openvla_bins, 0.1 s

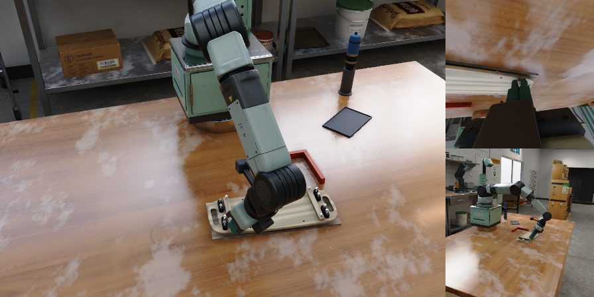R 32 171 1012, -32 46 83, -78 37 -51, 6. Camera 1541, 0 -81 -59

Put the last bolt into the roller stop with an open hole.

128 127 128 128 128 128 14
